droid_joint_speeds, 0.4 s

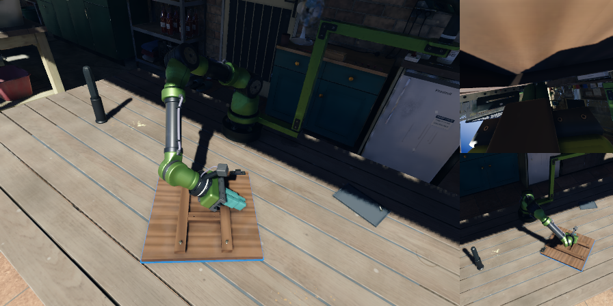R joints 17 61 40 88 -8 79 32, 359 219 31, -52 63 -57, -77 -64 0, 6. Camera 792 431 593, -67 -40 -62, -57 82 8

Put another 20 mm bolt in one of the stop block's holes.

[-0.02, -0.16, -0.01, 0.06, 0.01, -0.04, 0.08, 1.00]
